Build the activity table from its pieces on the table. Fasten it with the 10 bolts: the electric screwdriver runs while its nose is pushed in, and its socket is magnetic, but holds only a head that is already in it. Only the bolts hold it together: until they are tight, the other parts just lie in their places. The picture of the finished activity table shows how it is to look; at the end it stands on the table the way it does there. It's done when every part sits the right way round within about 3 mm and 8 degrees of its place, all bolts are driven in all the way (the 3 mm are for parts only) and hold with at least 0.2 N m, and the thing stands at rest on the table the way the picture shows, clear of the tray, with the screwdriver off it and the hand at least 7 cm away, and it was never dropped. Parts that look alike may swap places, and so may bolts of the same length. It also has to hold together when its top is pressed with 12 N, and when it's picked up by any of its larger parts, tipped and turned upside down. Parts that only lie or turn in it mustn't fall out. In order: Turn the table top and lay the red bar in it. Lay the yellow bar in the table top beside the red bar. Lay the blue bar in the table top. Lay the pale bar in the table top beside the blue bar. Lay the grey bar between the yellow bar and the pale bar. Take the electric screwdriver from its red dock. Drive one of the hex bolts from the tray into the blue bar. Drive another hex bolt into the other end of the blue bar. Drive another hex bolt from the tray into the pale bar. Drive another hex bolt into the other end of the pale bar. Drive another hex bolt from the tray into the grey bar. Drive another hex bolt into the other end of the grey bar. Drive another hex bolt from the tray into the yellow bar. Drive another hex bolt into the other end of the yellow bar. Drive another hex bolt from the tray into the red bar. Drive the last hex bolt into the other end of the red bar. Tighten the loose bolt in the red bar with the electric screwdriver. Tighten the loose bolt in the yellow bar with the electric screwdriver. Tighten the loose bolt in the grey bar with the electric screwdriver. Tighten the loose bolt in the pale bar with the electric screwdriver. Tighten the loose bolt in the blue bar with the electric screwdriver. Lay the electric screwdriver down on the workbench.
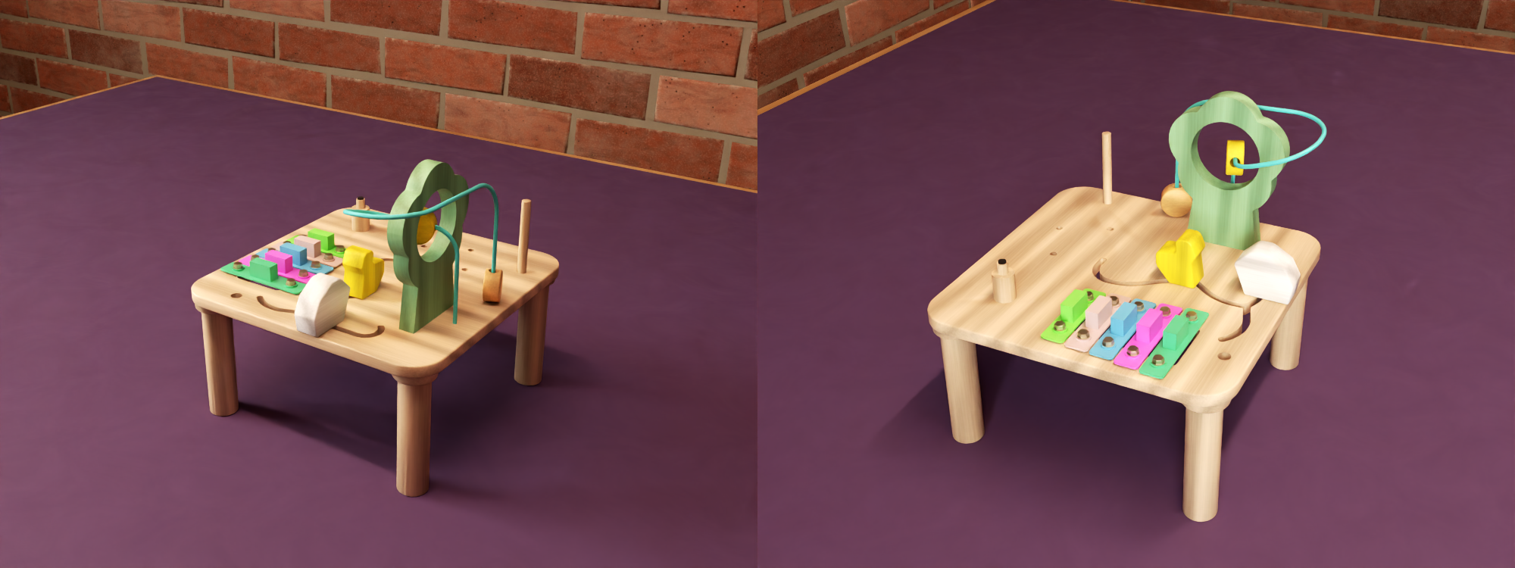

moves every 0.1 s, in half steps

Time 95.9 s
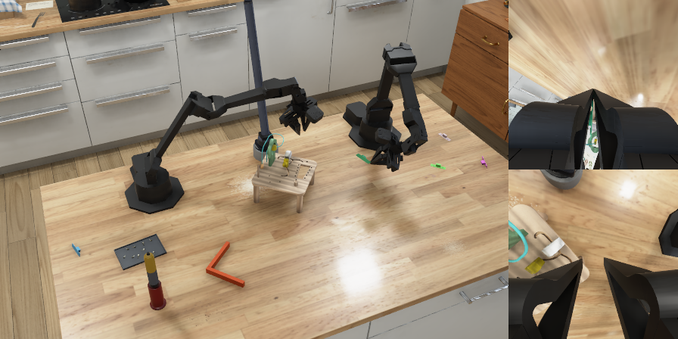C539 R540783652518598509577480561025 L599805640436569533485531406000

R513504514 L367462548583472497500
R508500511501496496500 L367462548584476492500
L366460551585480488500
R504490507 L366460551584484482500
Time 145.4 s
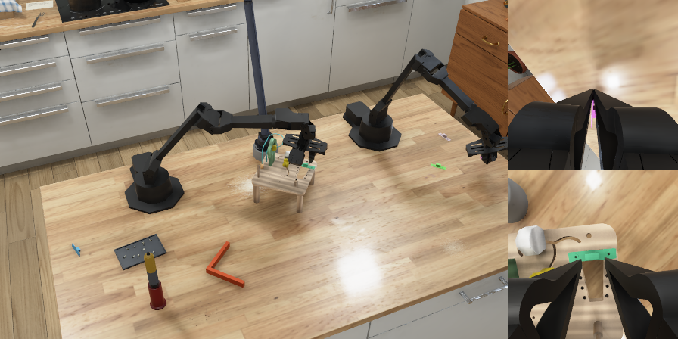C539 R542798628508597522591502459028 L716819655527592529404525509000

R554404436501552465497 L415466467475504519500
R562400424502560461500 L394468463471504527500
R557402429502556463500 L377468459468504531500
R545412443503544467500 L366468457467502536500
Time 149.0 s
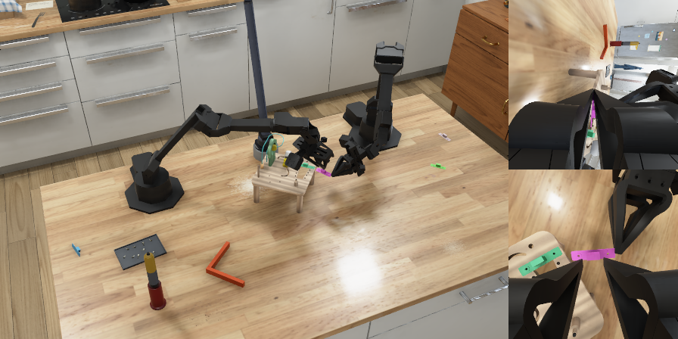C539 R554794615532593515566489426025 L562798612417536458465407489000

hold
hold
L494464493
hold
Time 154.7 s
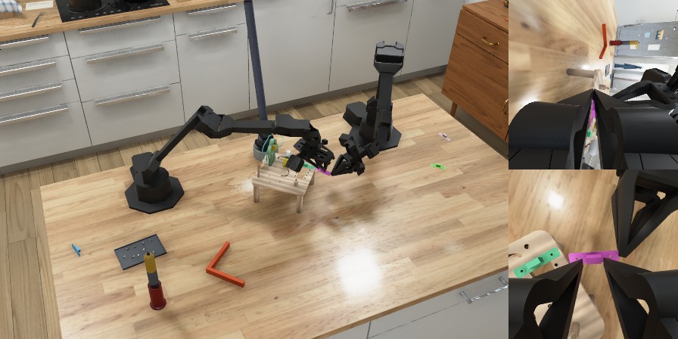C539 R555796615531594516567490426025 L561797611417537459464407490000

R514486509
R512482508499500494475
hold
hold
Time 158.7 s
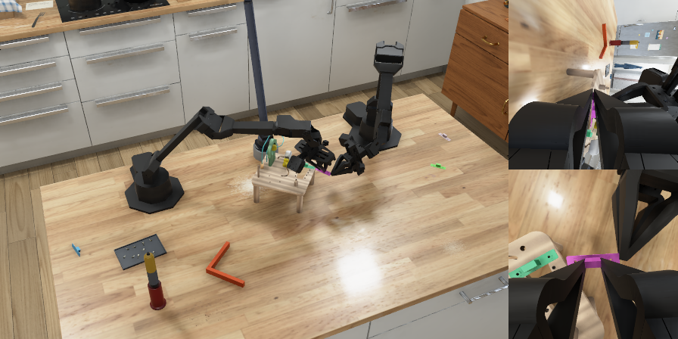C539 R555797616531594515567490426017 L561796611417537459464407490006

hold
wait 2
R504468499500500492500 L502472498
R499458494500500490500 L506474501494500501500
R490456490498500490500 L518472506
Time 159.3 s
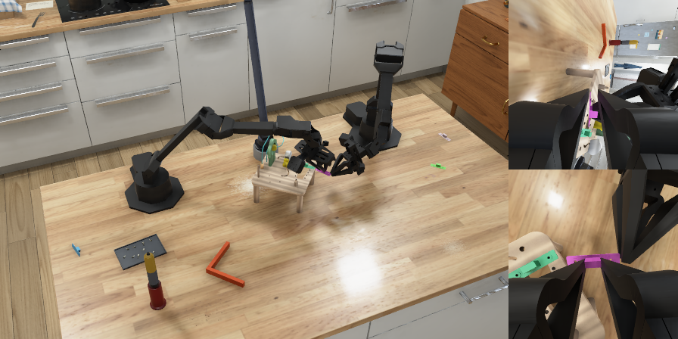C539 R555798616531594515567490426017 L561796612417537459464407490010

R483452485498498490500 L529470510
R476434493492492493500 L540470514493500497500
R469416509487480499500 L546474515491502494500
R455416530480464512500 L556482521487506486500
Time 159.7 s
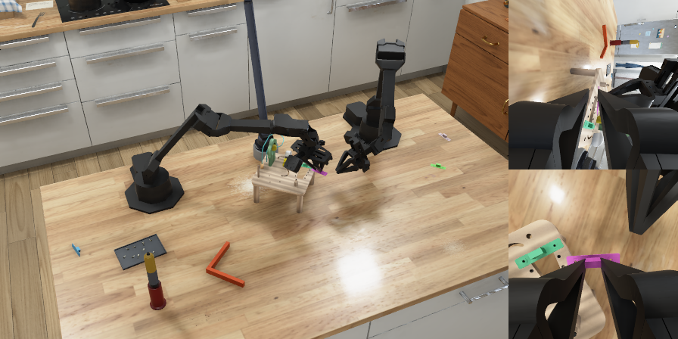C539 R551796615527595514571490430017 L567795614417538459461408492010

R443424551473446526500 L569490526483510479518
R437452560468440533500 L589498534479512470500
R435498559469442537500 L609504540478516462500
R450526545476458530500 L622510546478518456500
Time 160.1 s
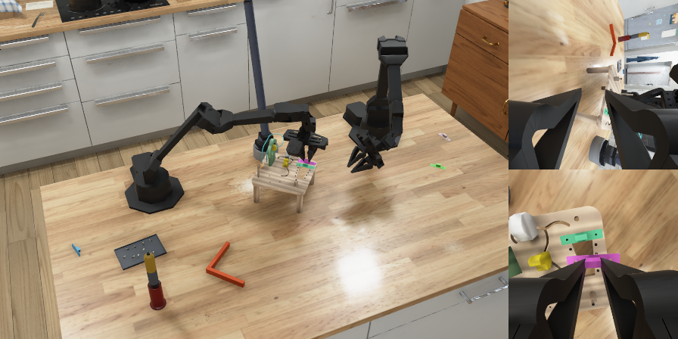C539 R541793623505600503590497457017 L580797619422549461447416502028

R473528528485474517500 L627514549480520453500
R491528514 L632516552483520450500
R501522506496496503500 L634516555485520450500
R505514503 L638514553487522448500
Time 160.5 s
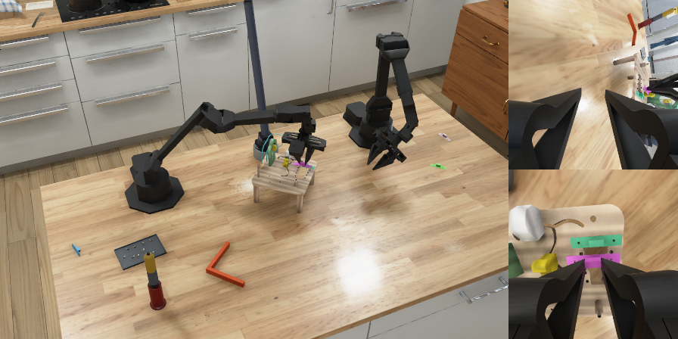C539 R539799626498600499593501463017 L601802628433565465427433515028

R505504505 L639510548489522447500
L639512548493522446500
L641512548495522446500
R501490506 L643516550499522447500
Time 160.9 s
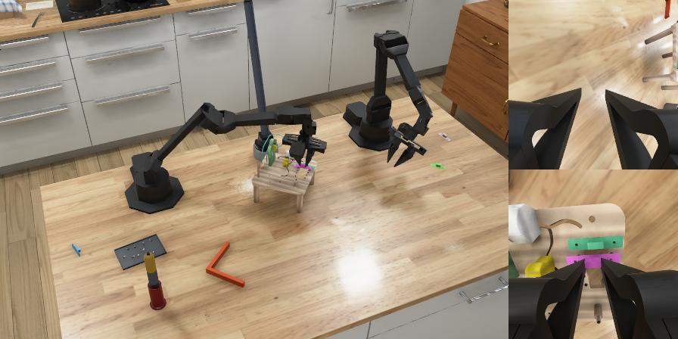C539 R539800626498600499593502463017 L622806636449581472414455525028

L643518550503520448500
L643518550508520449500
L645514547510520449500
L644514545512520450500
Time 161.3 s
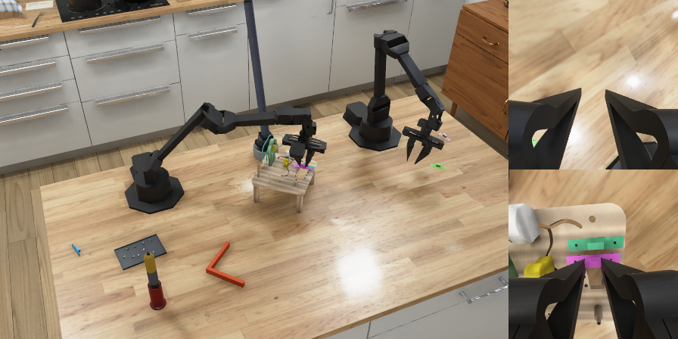C539 R539800626498600499593502463017 L643810646470593481409477534028

L644516545516520452500
L636514543517520455500
L625512541520518457500
L609510534517516464500
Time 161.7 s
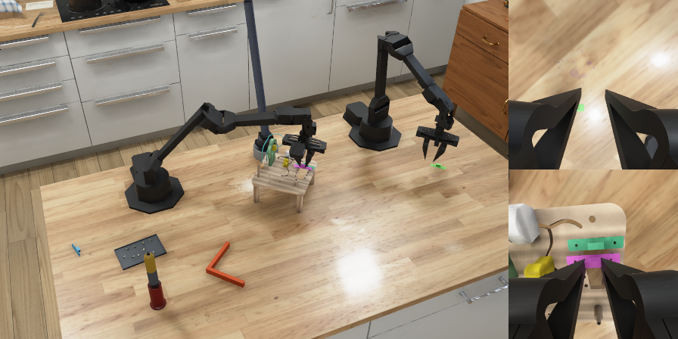C539 R539800626498600499593502463017 L663814653490599494409493542028

L592510528514512470500
L568514520510508479500
L545522517506506489500
L527524511503504493500
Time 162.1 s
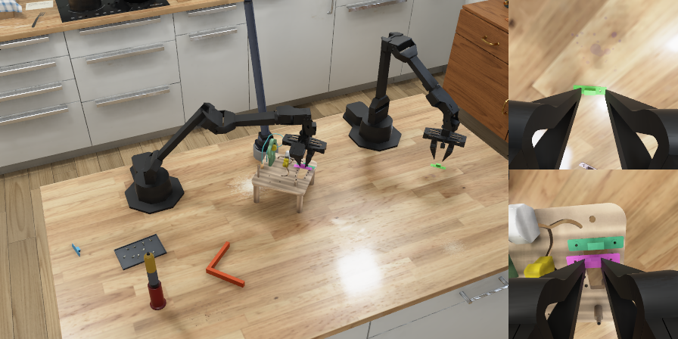C539 R539801626498600499593502463017 L672818657500600501411499546028

L516522507
L509518506
L507512503
L507506503
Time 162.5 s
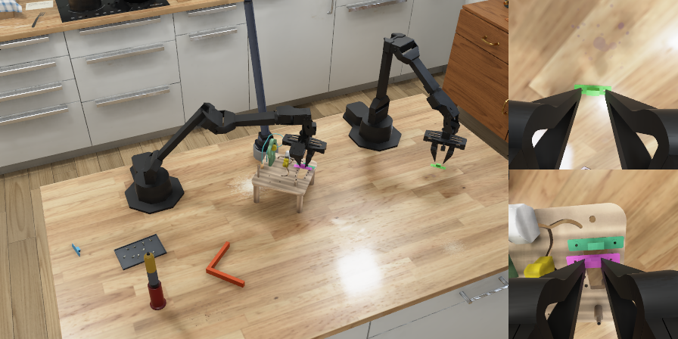C539 R539801626498600499593502463017 L673821658500600502411500546028

L504502501
hold
hold
hold
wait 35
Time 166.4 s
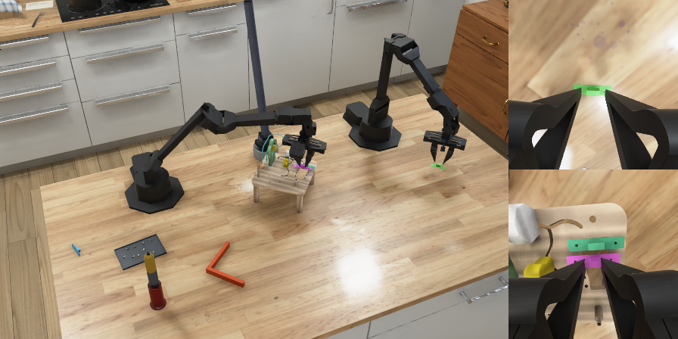C539 R539801626497600499593502463017 L673821658500600502411500546028

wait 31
R507484505 L504502499
R511484506 L504508501
R514488507 L504516501
R514488507 L505522503
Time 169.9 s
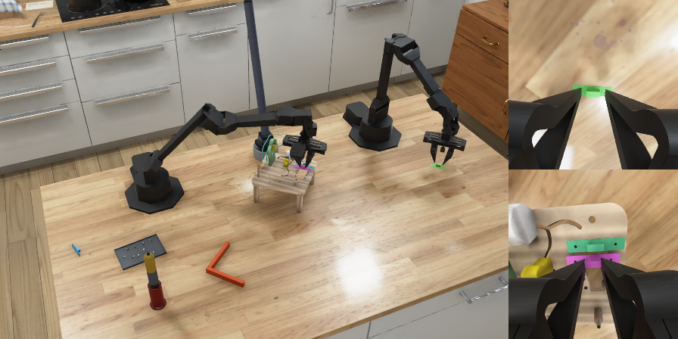C539 R539802626497600499593503463017 L673823658501600502411500546028

R512488508 L505522503
R511486506 L504518501
R511484506
hold
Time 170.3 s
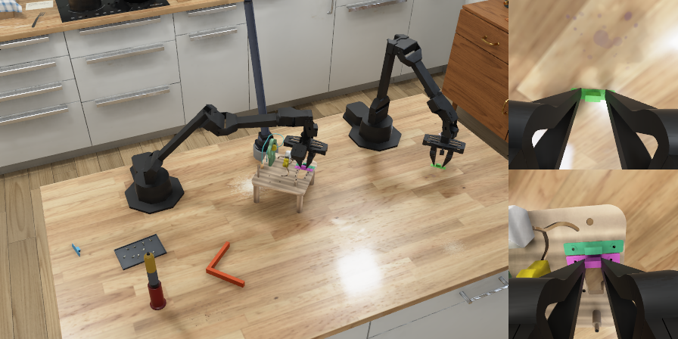C539 R540802626497600499593503464017 L673826659500600502411500546028

hold
L502498502500500500472
hold
hold
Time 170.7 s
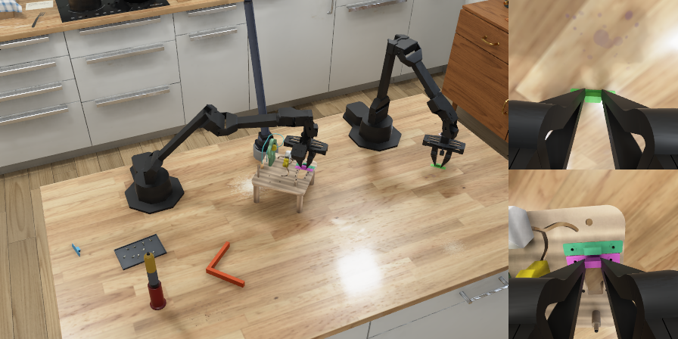C539 R540802626497600499593502464017 L673826659500600502411500546017

hold
hold
hold
hold
hold
hold
hold
hold
hold
hold
hold
hold
hold
hold
hold
hold
hold
hold
hold
hold
hold
hold
hold
hold
hold
hold
hold
hold
hold
hold
hold
hold
hold
hold
hold
hold
hold
hold
hold
hold
hold
hold
hold
R505484505
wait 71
R505484505499500494514
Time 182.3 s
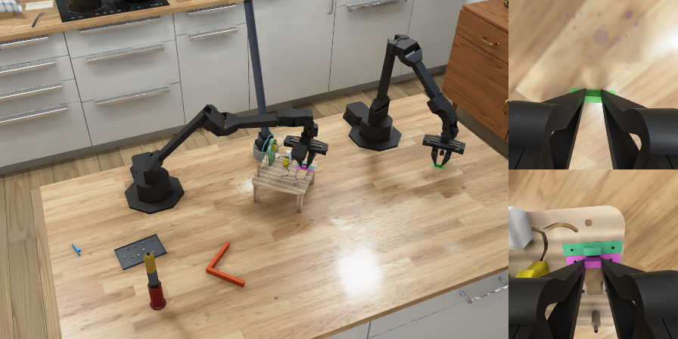C539 R540802626497600499593502464017 L673826659500600502411499546017

R505484505499500494506
hold
hold
R501480506 L504492499498500498500
R501474504 L507482494497500496500
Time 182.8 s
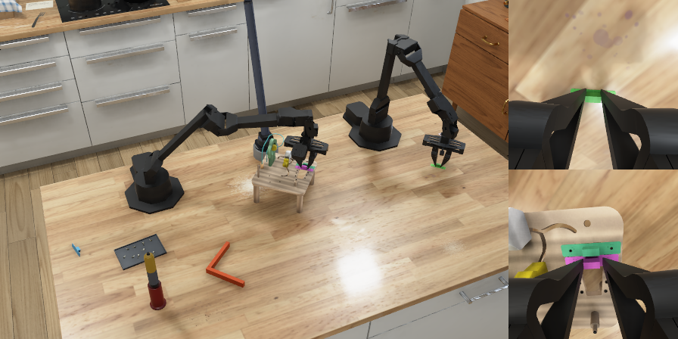C539 R541803626498600498593501464023 L673826659500600502411499546017

R501466504 L509468492495500495500
R503454504 L508452490
R504438501 L507442486
R505426493500500490500 L500440482
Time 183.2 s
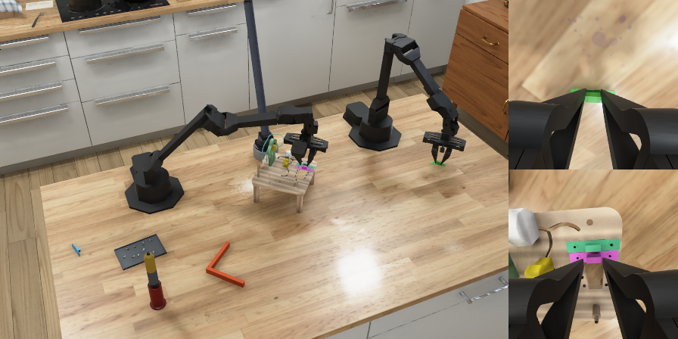C539 R540799626497600498593502464023 L673822659500600502411499546017

R501428484500498490500 L483446479
R491442469500496490500 L459452478495498497500
R481452451500494490500 L435456475
R464452428498494488500 L410456472498498498500
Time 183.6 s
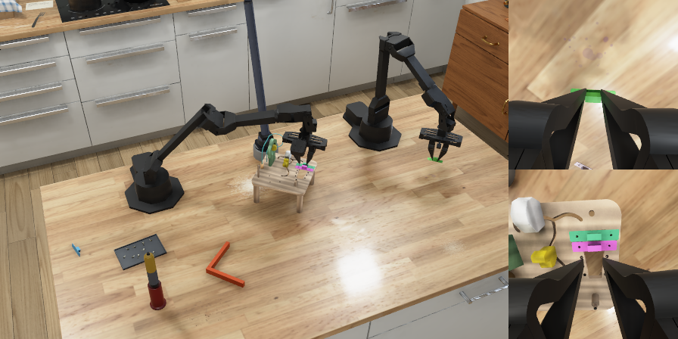C539 R538796623498600498594502466023 L666816657501600501410500544017

R450456408498492488500 L391456466
R437458393496488489500 L382448453496500499500
R427460385496486489487 L379444448493502497500
R418464382494486489500 L377444448493500497500
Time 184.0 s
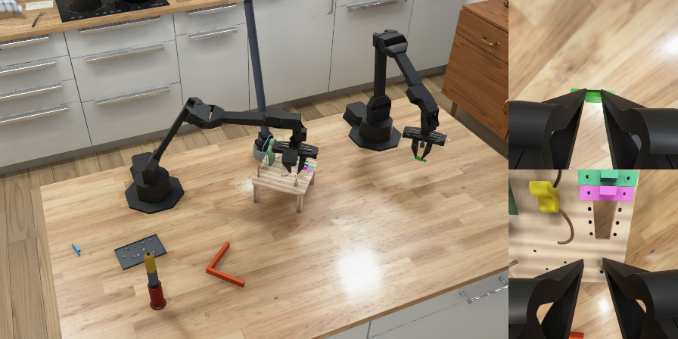C539 R529795607499600497596500474018 L648811651501600502410500543017

R413466386494486491500 L374448447
R409468388492486491500 L372452447494500499500
R406472393492486491500 L371456450496500499500
R400474396492486491500 L373456451
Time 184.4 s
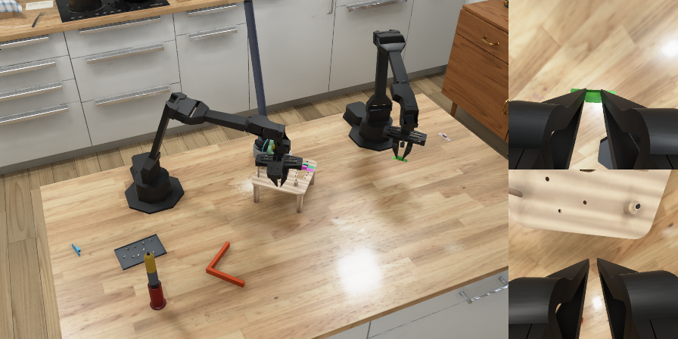C539 R514794590501600495598498482009 L628805644501600502409500542017

R395476399492486493500 L371458450
R392478402491486496500 L371462450496500501500
R390482405491486496500 L369464450
R387482409491484496500 L365466451
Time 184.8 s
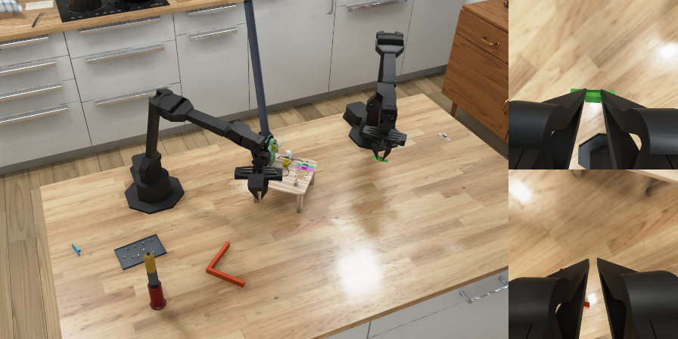C539 R498795575501600492600498491009 L608801637502600502409501541017

R384484414489484496500 L363466453494500501500
R379486421489486498500 L361468454
R374488426490486500500 L363468453495498503500
R371490431490486500500 L363468453
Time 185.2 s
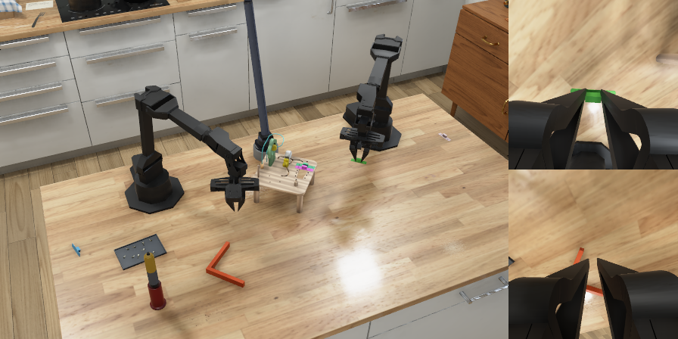C539 R479796563500599489600500500009 L588798631502600501408501540017

R369492432490486500500 L363468451496498503500
R370494435490486502500 L361470452
R369496440491484504500 L359470452496498503500
R368496444491484504500 L358472454
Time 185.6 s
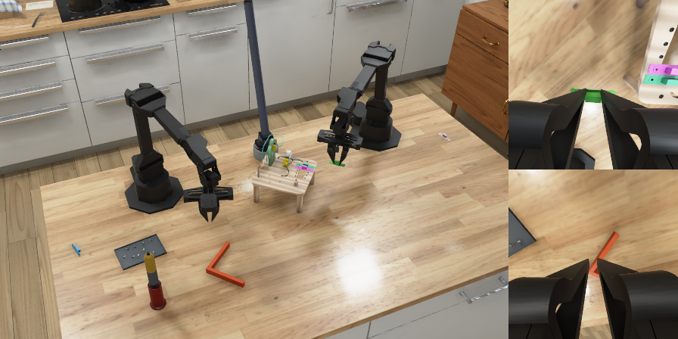C539 R459797553499599486599503510009 L567795624502600501408501539017

R366496448491484504500 L358474456496498503500
R367498452491486506500 L365476459
R366498455491486506500 L376478465
R363500461491484508500 L395480469
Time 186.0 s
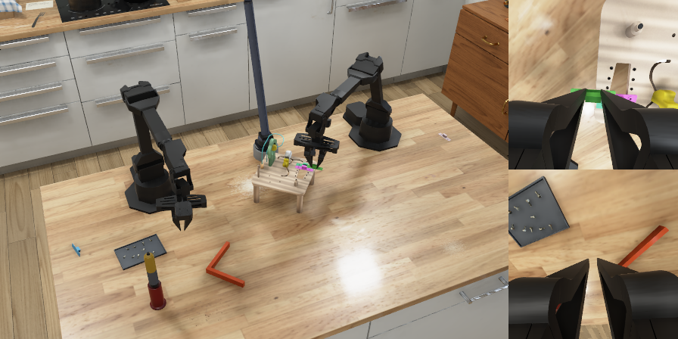C539 R438799546496599484598507519009 L547794618502600501408502538017

R358502467491484508500 L417480477496498503500
R355504473492484510500 L441482482
R357506479494484509500 L461484488
R355508483494484511500 L476492493496500503500
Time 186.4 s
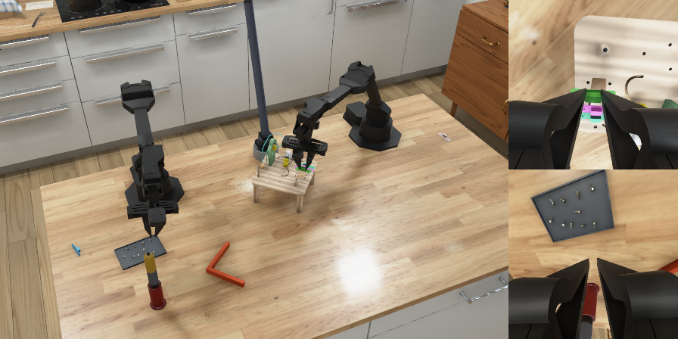C539 R415802542493598482595513529009 L539794616503600502407502537017

R355510490494484511500 L485500497
R354516494497484513500 L487506499496500503500
R355518500499484513500 L490508500
R356520506499482515500 L490512502
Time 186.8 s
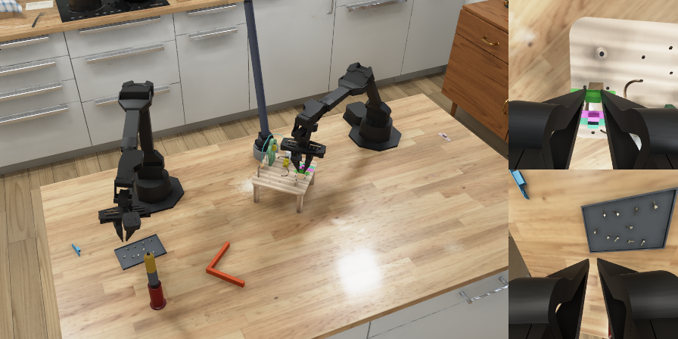C539 R393805541488597481590519539009 L538797615502600501407502537017

R357524512501482514500 L493510504
R361526517503482514500 L492506502
R365524520503482516500 L492500502
R374522522503482516500
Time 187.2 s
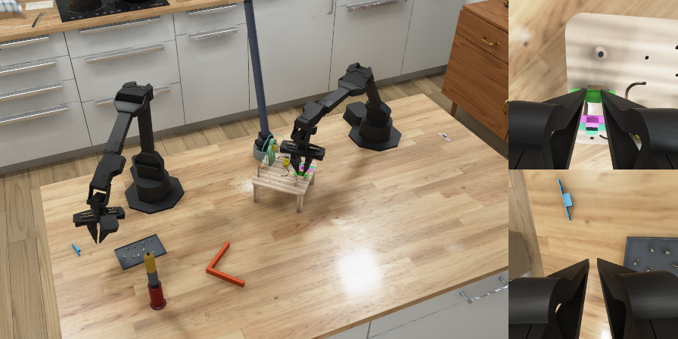C539 R371810544483597481584525549009 L537799615502600501407502537017

R386520522503484514500
R408524519502486512500
R430528517504490507500
R453530510501494506500
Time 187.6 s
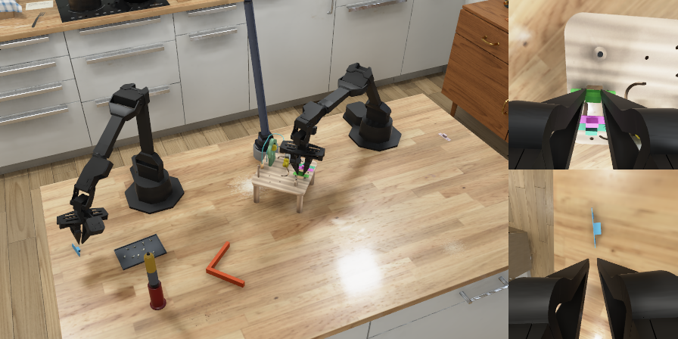C539 R357814547479596482578528556009 L537799615502600501407502537017

R473530506
R484524501
R492520500498500502500
R494512499
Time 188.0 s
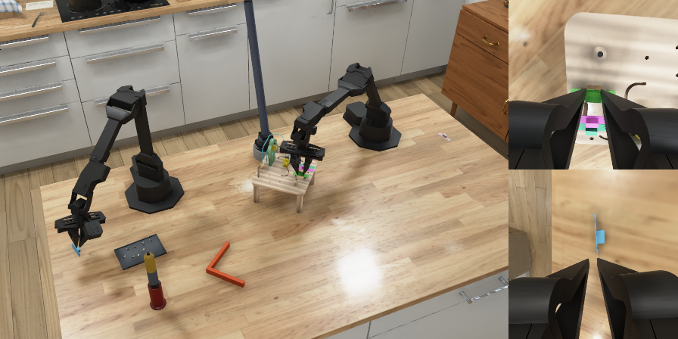C539 R355818547478596482578528557009 L537799615502600501407502537017

R496508499
hold
hold
hold
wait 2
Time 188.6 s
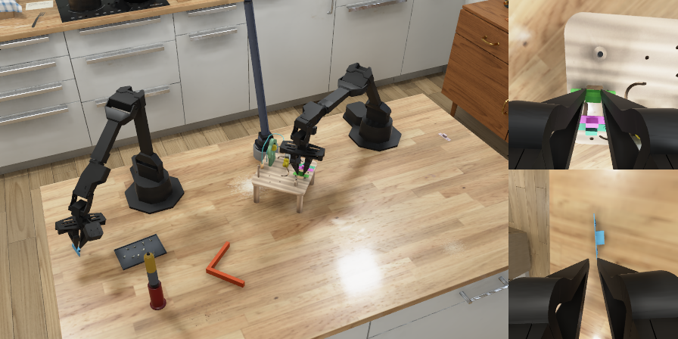C539 R355820547478596482577528557009 L537799615502600501407502537017

hold
hold
R496496499
hold
R496496499498502500500
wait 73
R499500496 L492486500
R503508493 L489486496
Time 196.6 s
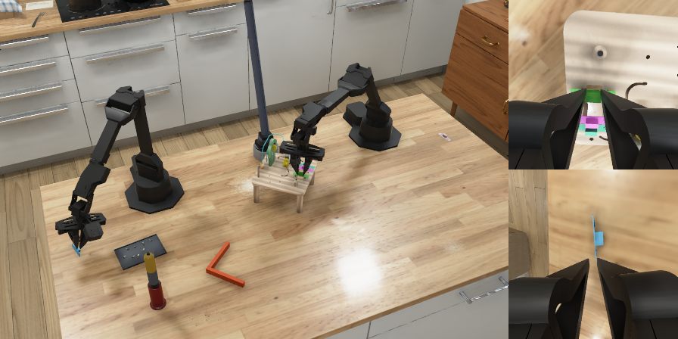C539 R355820548478596483578528556009 L537800615503600501407502537017

R505516493 L487490497
R506524491 L485490495
R506524489 L487488499
R502522489 L492484502
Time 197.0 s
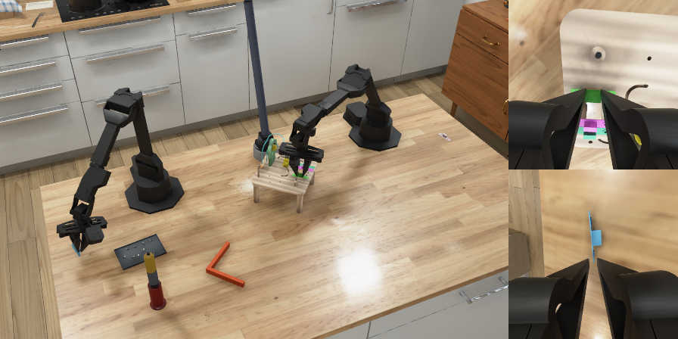C539 R356824547478596483578528556009 L537801615503600502407502537017

R498516492
R495510497
hold
R494500499
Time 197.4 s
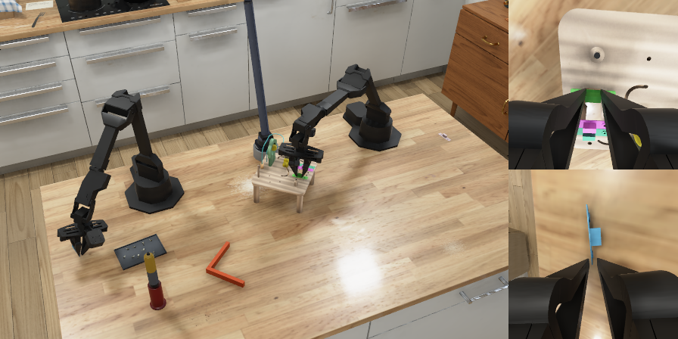C539 R356826546478596482578528556009 L536801615503600502407502537017

hold
R494496501500500500491
hold
R496496499
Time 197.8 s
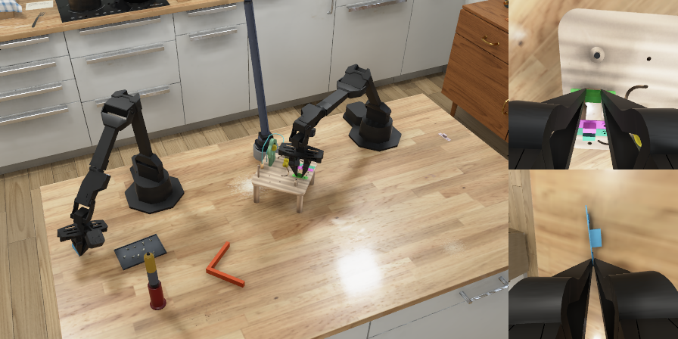C539 R356826546478596483578528556001 L536801615503600502407502537017

hold
hold
hold
hold
hold
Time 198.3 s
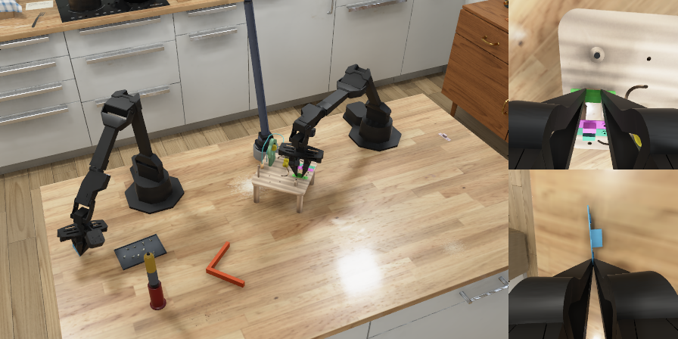C539 R356826546478596483578528556000 L536801615503600502407502537017

hold
hold
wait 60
L496480501496500503515
L496480501496500503506
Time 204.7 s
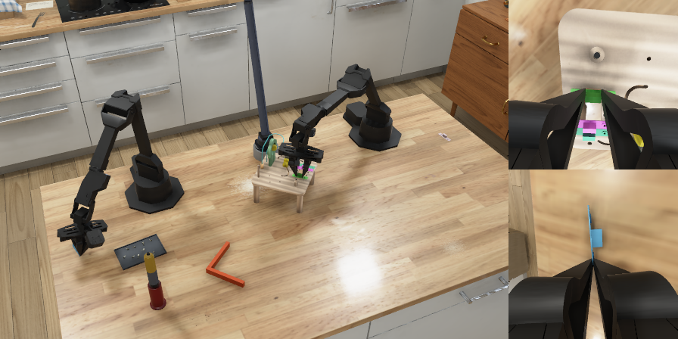C539 R356826546478596483578528556000 L536801615503600502407502537023

hold
L494468499495500505500
L493454497493500506500
L493440495
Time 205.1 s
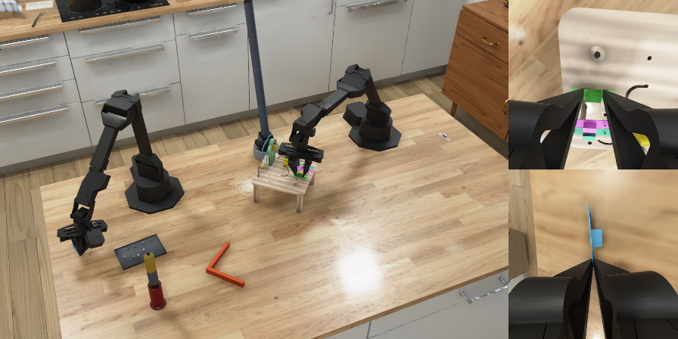C539 R356826546478596483578528556000 L537801615503600502407502537023

L492430493
L498426492491500508500
L503430493491500508500
L514438499
